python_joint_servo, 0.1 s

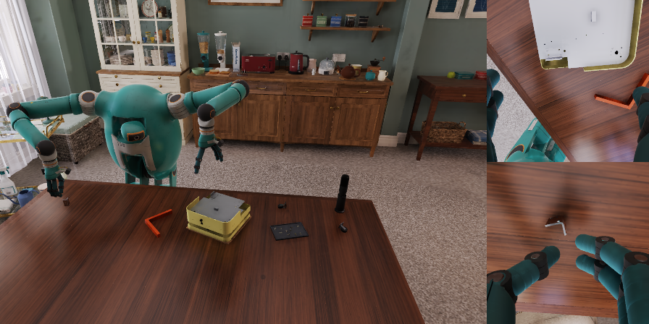R joints 66 79 -75 123 -102 71 -129, 355 -289 83, 0 0 -100, 99 15 0, 15, tips 0 -17 146, 12 16 147, -12 15 147. L joints 78 111 -68 117 -73 83 -4, 333 441 272, 0 0 -100, 87 -50 0, 126, tips 0 75 145, 12 -74 147, -12 -74 147. Torso joints 482. Base. Camera 1554 722 922, -88 -9 -46, -11 99 1
right.servo_j([1.144, 1.383, -1.312, 2.145, -1.775, 1.242, -2.243])
right.gripper.move(0.015)
right.move_thumb(0.000, -0.017, 0.146)
right.move_index(0.012, 0.016, 0.147)
right.move_middle(-0.012, 0.015, 0.147)
left.servo_j([1.364, 1.934, -1.194, 2.050, -1.272, 1.457, -0.071])
left.gripper.move(0.126)
left.move_thumb(0.000, 0.075, 0.145)
left.move_index(0.012, -0.074, 0.147)
left.move_middle(-0.012, -0.074, 0.147)
torso.move(0.482)
base.move(0.000, 0.000, 0.000)

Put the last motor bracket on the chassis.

right.servo_j([1.153, 1.358, -1.318, 2.147, -1.783, 1.251, -2.347])
right.gripper.move(0.016)
right.move_middle(-0.012, 0.016, 0.147)
left.servo_j([1.363, 1.933, -1.195, 2.050, -1.273, 1.457, -0.071])
